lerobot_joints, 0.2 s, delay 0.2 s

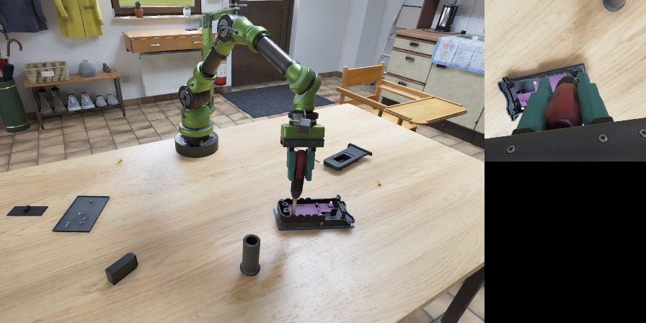R joints 25 34 -15 76 -20 67 -162, 426 -342 175, 9 -27 -96, -95 -31 -1, 32. Camera 453 -982 584, -22 83 -52, 96 28 3
{"j1.pos": 25.4, "j2.pos": 34.0, "j3.pos": -14.5, "j4.pos": 76.0, "j5.pos": -19.8, "j6.pos": 67.0, "j7.pos": -162.4, "grip.pos": 34}

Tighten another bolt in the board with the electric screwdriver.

{"j1.pos": 25.4, "j2.pos": 34.3, "j3.pos": -14.5, "j4.pos": 76.5, "j5.pos": -19.7, "j6.pos": 66.0, "j7.pos": -161.8, "grip.pos": 0}
